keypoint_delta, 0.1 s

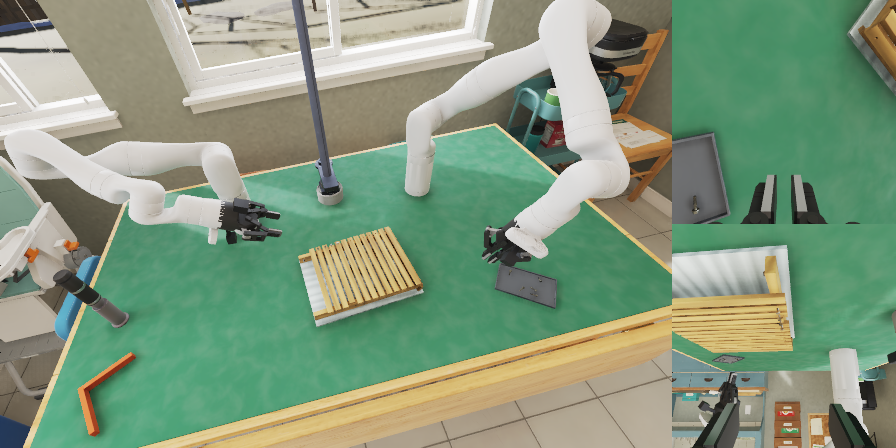R -234 605 595, 85 50 17, -20 0 98, 62. L 354 693 509, -30 94 17, -77 -35 53, 10. Camera 795, -7 72 69, 100 10 0

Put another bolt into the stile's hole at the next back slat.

R500500500500500500500500500 L535505491524513489531506497
